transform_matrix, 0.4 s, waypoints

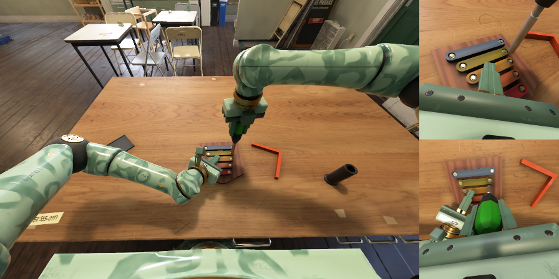R 467 -99 189, 2 1 -100, 18 -98 0, 34. L 447 -35 39, 71 -50 -50, -57 -82 0, 0. Base. Camera 166 -1 542, 60 -1 -80, -1 -100 0
right matrix: 0.984 0.175 0.018 0.467 0.175 -0.985 0.006 -0.099 0.018 -0.003 -1.000 0.189; gripper: 0.034
left matrix: 0.406 -0.575 0.710 0.447 -0.284 -0.818 -0.500 -0.035 0.869 0.002 -0.496 0.039; gripper: 0.000
base: 0.000 0.000 0.000

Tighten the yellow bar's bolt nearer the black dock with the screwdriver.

right matrix: 0.984 0.176 0.017 0.456 0.175 -0.984 0.006 -0.096 0.018 -0.003 -1.000 0.181; gripper: 0.000
left matrix: 0.411 -0.575 0.708 0.447 -0.288 -0.818 -0.497 -0.034 0.865 0.000 -0.502 0.036
